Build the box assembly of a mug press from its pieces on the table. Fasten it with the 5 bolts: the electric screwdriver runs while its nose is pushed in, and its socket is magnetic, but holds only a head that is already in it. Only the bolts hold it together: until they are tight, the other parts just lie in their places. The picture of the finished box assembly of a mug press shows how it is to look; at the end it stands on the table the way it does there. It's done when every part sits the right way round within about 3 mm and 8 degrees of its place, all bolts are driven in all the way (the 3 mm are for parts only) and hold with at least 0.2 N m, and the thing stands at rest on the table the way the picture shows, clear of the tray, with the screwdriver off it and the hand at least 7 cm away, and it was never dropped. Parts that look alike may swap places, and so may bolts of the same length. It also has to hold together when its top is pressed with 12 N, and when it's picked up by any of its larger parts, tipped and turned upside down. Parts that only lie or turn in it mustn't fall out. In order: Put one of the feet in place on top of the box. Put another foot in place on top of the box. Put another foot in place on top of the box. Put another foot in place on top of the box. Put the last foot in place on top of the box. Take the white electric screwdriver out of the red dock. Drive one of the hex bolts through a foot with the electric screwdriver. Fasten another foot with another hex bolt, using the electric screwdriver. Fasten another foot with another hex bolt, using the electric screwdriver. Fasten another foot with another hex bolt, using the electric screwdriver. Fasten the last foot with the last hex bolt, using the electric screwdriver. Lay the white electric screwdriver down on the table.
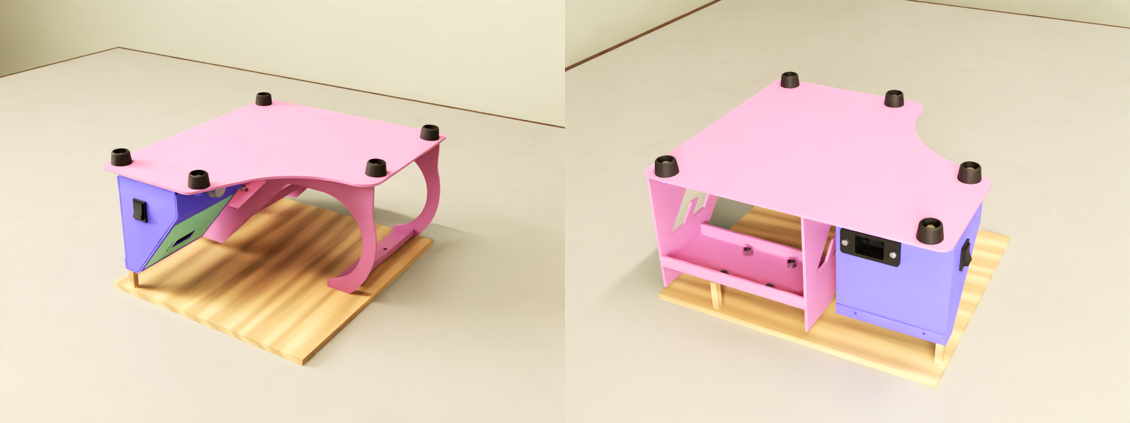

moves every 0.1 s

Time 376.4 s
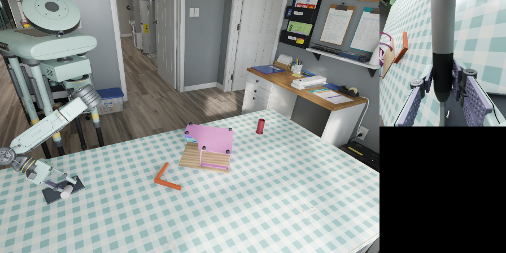C532 R383675419581558493447567448030e393605480

R499498492495511521500e534496527
R498498491493515527500
R498496491491518528500
R497493492489518528500
R496493494490516523500
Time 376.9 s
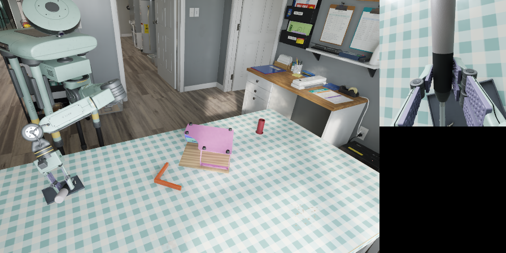C532 R381673415539585465411525463030e416605500

R497494496492511516500
R498496498495507509500
R499498499
hold
hold
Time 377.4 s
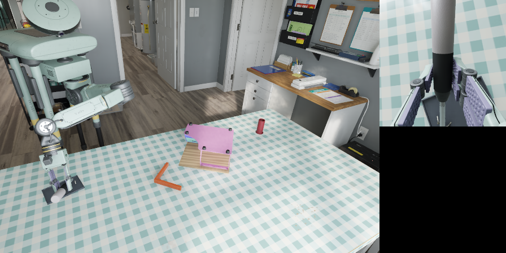C532 R380672414525587458405513470030e424609508

hold
hold
hold
hold
hold
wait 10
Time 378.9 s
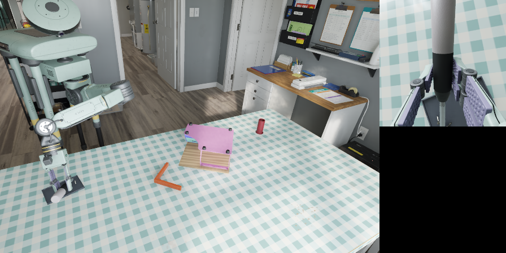C532 R381672414525587458405513470030e424609508

hold
hold
hold
hold
hold
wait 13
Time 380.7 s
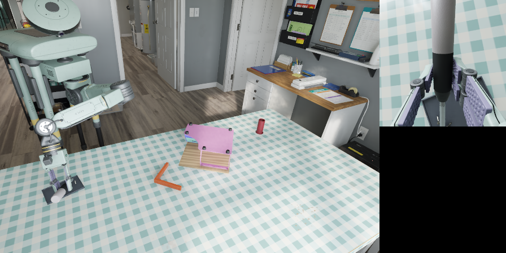C532 R381672414525587458405513470030e424609508

hold
hold
hold
hold
hold
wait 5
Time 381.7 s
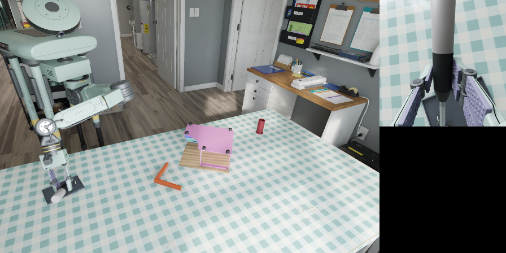C532 R381672414525587458405513470030e424609508

hold
hold
hold
hold
hold
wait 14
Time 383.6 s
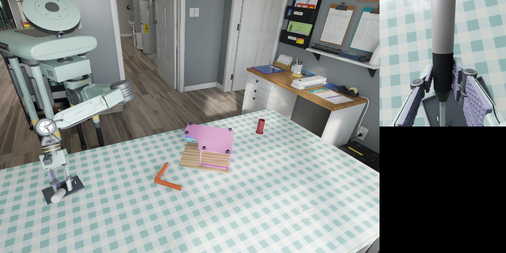C532 R381672414525587458405513470030e424609508

hold
hold
hold
hold
hold
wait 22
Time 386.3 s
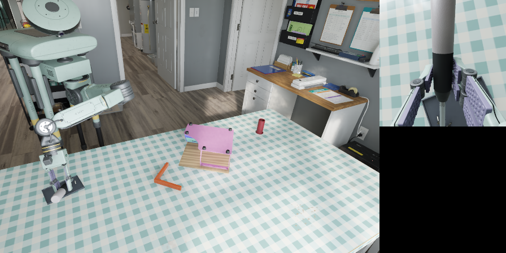C532 R381672414525587458405513470030e424609508

hold
hold
hold
hold
hold
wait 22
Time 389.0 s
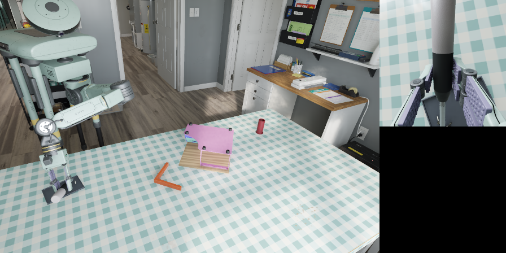C532 R381672414525587458405513470030e424609508

hold
hold
hold
hold
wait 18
R502497503499500500500
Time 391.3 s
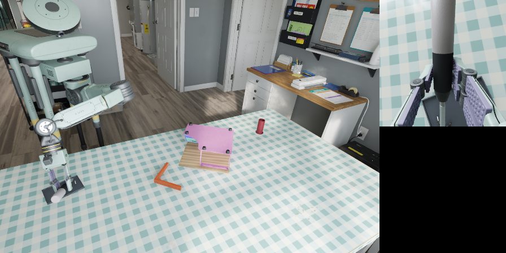C532 R381672414525587458405513470030e424609508

R507493506498499499500
R514489511496499498500
R520487516495499498500
R528484522494498497500
R535480528493497496500
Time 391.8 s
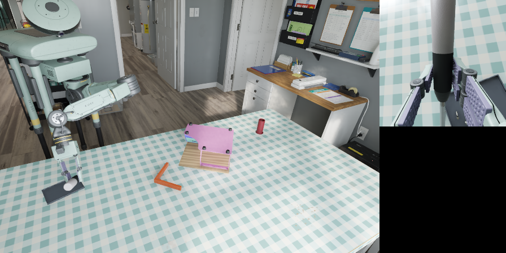C532 R392666422530582451407514466030e429606520

R537477532492497496500
R538475534491497496500
R538474534491497496500
R538474533492498496500
R538474533491498496500
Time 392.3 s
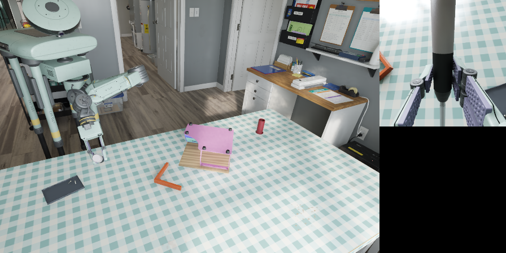C532 R413652440537571440409514460030e435603552

R537474533491497496500
R538473534491497495500
R538473532491498496500
R539472534490498496500
R538472535490498496500
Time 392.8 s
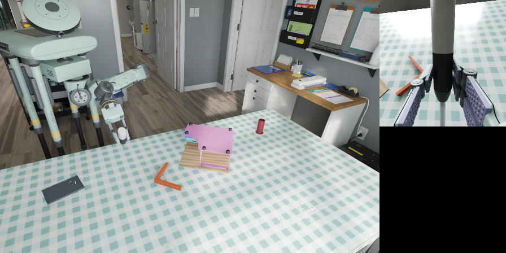C532 R434638457544556430412512454030e432610584

R537474536490498496500
R537476535490497496500e479520546
R537478534490498496500
R538479536490498496500
R538482538490498497500
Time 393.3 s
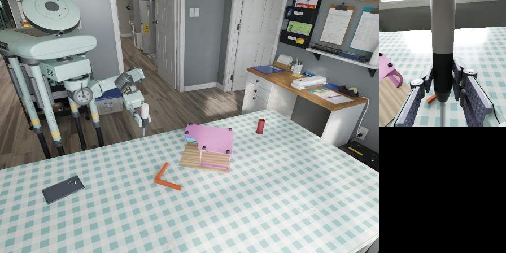C532 R455626475550540423414508449030e421622609

R536486537490499497500e475525530
R537489539490499496500
R538491540490498495500
R539493539491499496500e479522518
R540495539491499496500
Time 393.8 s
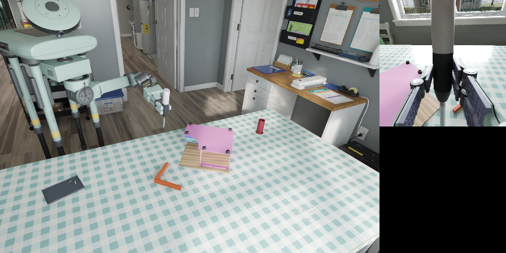C532 R477621496553522418415504447030e409636623

R540496540491499496500
R540498541491499496500
R539497540491499495500
R536497537491499495500
R531498531493499496500
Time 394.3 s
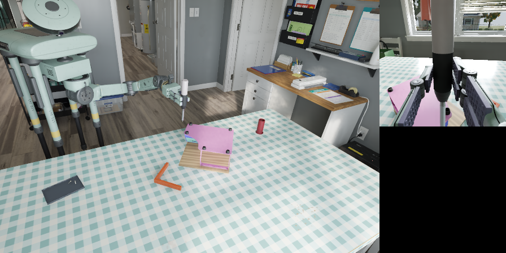C532 R498620515554504416416501446030e404652624

R526500525494499497500
R518500517495500498500
R511500511497500498500
R506499506
hold
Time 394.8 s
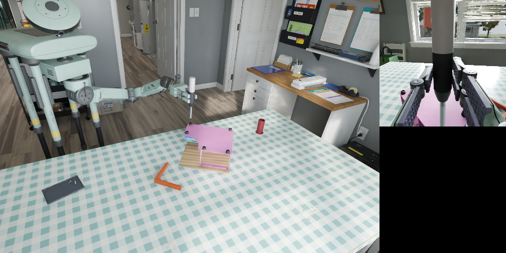C532 R506620522554498416416501446030e406662619

R500499500499500500500
hold
hold
hold
hold
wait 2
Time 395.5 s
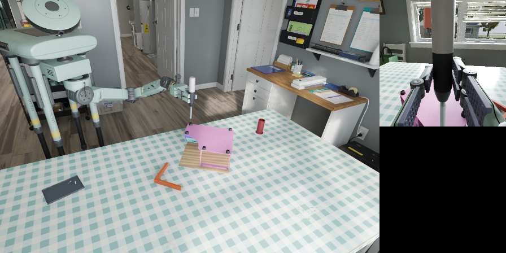C532 R506620522554497416416500446030e406663619

hold
hold
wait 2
R500501500
R501506501
R501510501
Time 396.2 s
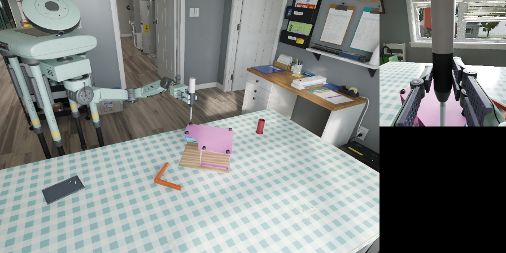C532 R506622522554497416416500446030e405663619

R501509501
R500507500
R500506500
R500505500
R500502500
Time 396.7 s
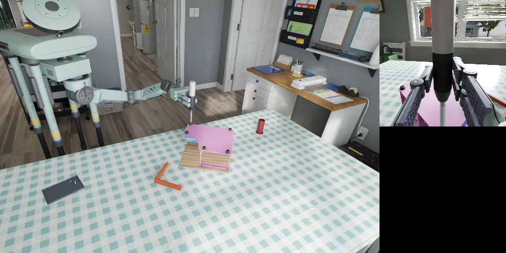C532 R506626523554497416416500446030e405667618

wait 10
R500500500
hold
hold
R500500500
R501501500
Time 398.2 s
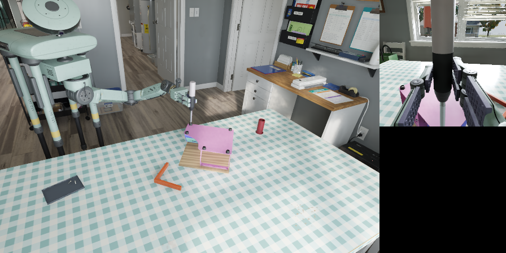C532 R506626522554497416416500446030e404667618

hold
hold
R501500499
hold
R501501500
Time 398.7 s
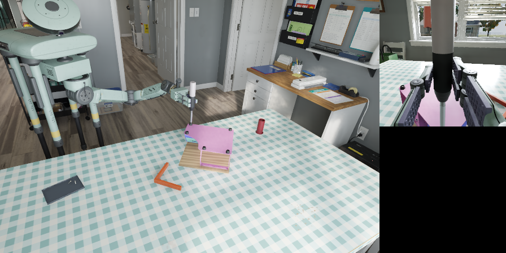C532 R507626522554497416416500446030e405667618

hold
R500501501
hold
R499501500
R499501499
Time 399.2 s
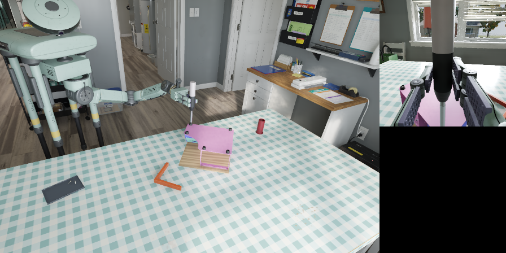C532 R506626523554497416416500446030e404668618

R499501498
R500501499
R500502500
hold
hold
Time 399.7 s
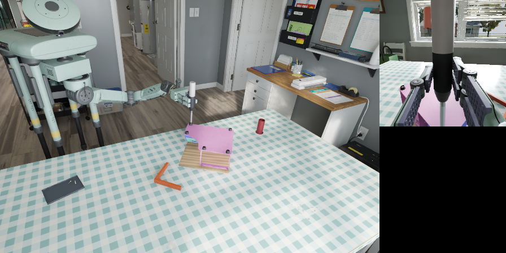C532 R506626522555497416416501445030e404668618

R500502499
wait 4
R500501499
R500499499
R500498499
R500497500
R500497500
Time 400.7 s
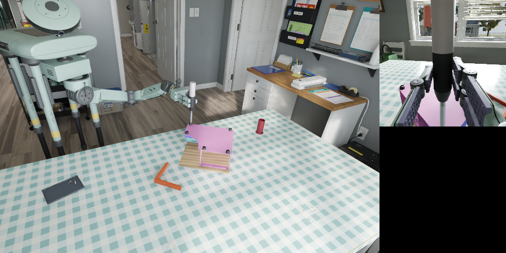C532 R506626522554497416416500446030e405667618

hold
hold
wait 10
R500500500
R500501500
hold
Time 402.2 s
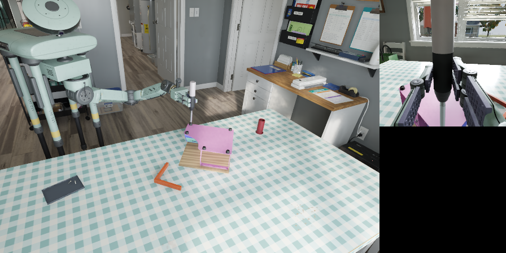C532 R506626522554497416416500446030e405667618

R499500500
R499500500
R500500500
R501500500
hold
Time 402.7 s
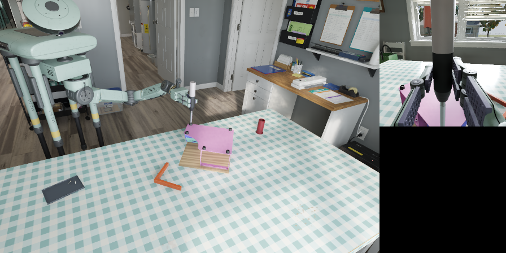C532 R506626522554497416416500446030e405667618

R500500501
hold
R499500501
R498499500
R498499499
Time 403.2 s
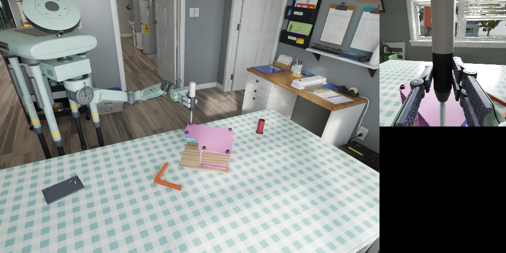C532 R506626523554497416416500446030e404667618

hold
R501500499
hold
R500500501
R500501501
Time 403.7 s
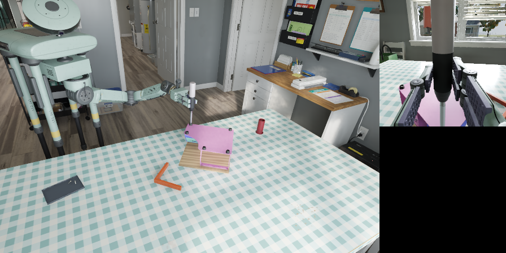C532 R506627522554497416416500446030e404668618

R501501500
hold
hold
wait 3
R500501500
R500503500
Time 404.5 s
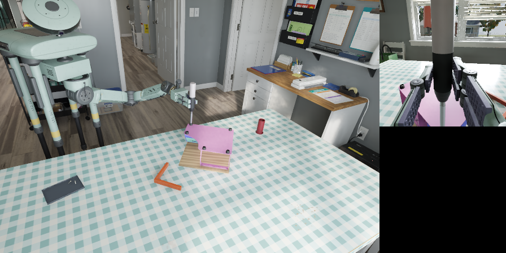C532 R507627522554497416416500446030e404668618

R500503500
hold
R500502500
R499502500
hold
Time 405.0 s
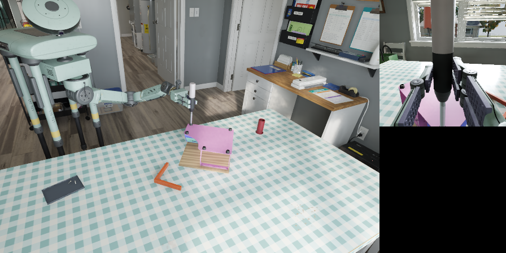C532 R506628522555496416416500445030e404669617

R499502500
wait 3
R501502500
hold
R501502501
R500502501
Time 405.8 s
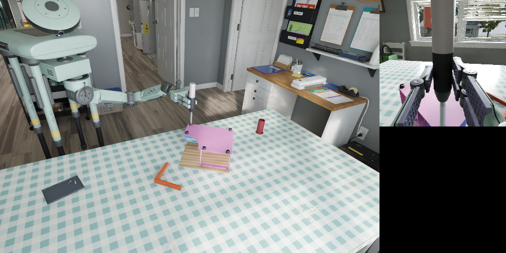C532 R506628522554496416416500446030e404669617

R499502501
R499502500
R499502498
R500502497
R501502497
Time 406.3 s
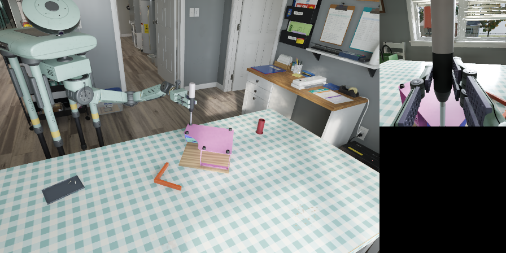C532 R506628522555497416416500445030e404669618

hold
R500502500
R500502501
hold
hold
R500502500
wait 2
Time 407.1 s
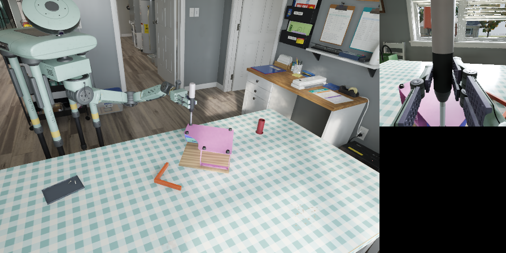C532 R506628522554496416416500445030e404669617

hold
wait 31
R500503500
R500504499
hold
R500504500
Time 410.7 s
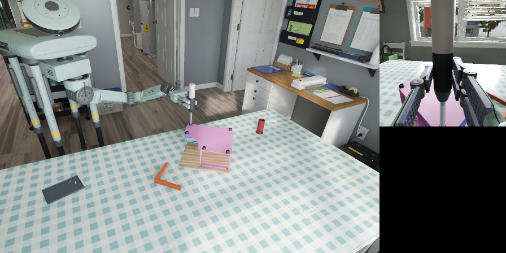C532 R506628522555496416416500445030e404669617

hold
R501505500
hold
hold
R500504499
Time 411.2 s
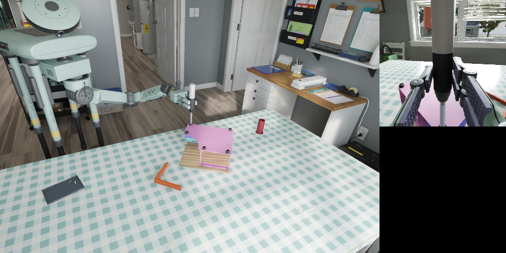C532 R506629522554496416416500445030e404670617

R500505499
hold
hold
hold
hold
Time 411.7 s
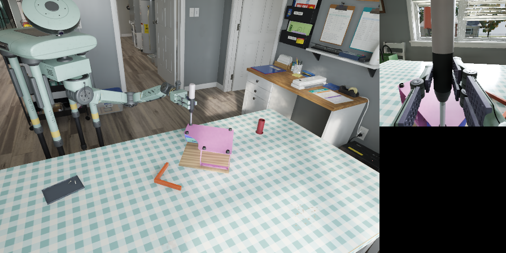C532 R506629522555496416416500445030e404670617

hold
hold
Re501503499
hold
hold
